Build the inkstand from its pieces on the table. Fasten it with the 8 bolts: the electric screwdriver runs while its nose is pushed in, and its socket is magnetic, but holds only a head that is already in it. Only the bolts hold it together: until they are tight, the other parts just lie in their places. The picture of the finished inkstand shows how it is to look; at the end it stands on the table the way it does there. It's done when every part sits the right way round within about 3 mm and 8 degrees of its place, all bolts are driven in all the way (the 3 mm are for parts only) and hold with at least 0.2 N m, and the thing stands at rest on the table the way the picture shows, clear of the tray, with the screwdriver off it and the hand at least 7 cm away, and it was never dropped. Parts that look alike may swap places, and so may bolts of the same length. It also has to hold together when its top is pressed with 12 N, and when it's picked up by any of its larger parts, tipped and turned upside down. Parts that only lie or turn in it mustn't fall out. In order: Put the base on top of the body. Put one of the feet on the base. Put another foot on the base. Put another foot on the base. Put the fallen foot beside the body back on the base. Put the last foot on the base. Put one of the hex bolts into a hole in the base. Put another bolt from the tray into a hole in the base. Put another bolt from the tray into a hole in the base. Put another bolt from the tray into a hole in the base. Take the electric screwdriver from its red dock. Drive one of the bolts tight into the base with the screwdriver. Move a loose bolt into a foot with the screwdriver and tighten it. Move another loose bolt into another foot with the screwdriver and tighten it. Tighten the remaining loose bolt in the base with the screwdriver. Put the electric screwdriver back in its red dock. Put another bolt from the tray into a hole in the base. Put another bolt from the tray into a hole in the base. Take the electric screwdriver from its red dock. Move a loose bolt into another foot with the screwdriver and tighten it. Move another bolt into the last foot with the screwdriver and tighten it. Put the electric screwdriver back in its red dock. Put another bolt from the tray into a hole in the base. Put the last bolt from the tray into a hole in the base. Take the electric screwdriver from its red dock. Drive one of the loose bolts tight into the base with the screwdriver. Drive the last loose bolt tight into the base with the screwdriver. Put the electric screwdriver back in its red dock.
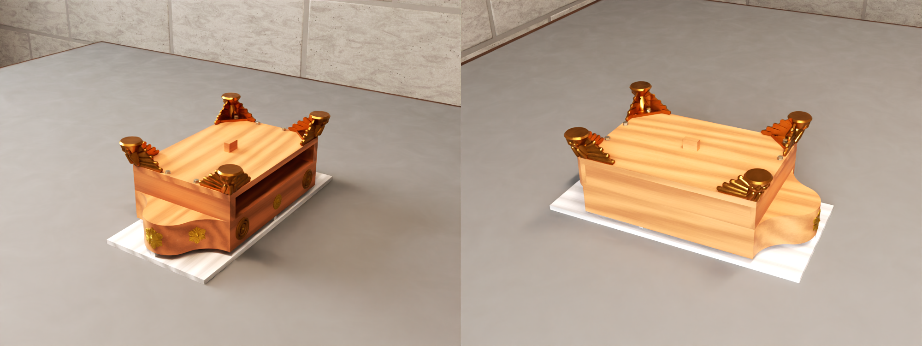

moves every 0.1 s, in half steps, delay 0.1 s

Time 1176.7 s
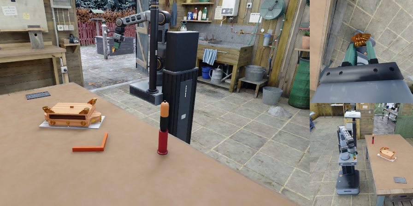C523 R422560678476597503512500599027e512501644

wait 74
B500500501
R499498497 B502500505
R497498493500498500500 B504500512
R492500486500496500500 B506500520
R492500479500494500500 B508500527
R491500476500492500500 B511500534
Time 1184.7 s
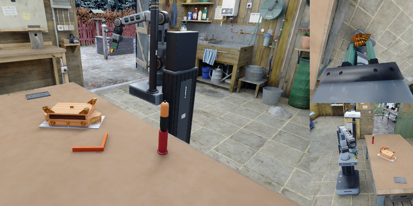C523 R417560672476597502505499600027e510501645

R492500479500492500500 B513500540
R492500479500494500500 B515501547
R495498478499494502500 B516501553
R496498479499494502500 B518501558
R498498480500494500500 B520501563
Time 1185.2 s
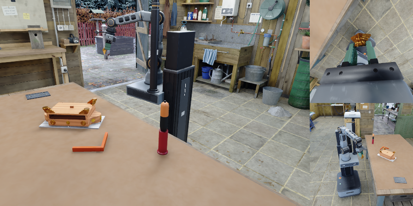C523 R406560654475597496482500598027e502501649

R499500483500496500500 B522501568
R499500483500494500500 B524502573
R500500484 B525502577
R500498484500496500500 B526502581
R502498485500496500500 B526502583
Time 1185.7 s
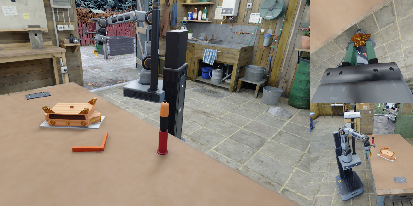C523 R396560628478597489453499588027e489501653

R503498488 B527502586
R502500492500498500500 B528503587
R503500495 B529503589
R503500495498498499500 B529503589
B529503588
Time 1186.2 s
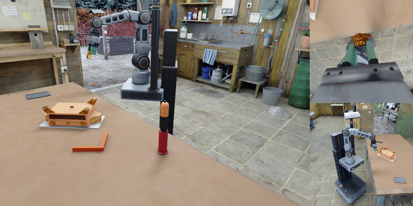C523 R394560597483597482426500568027e473501652

B528503587
R497500501 B528503586
R498498503 B528503584
R495498504 B527503582
R495500504500502500500 B526502579
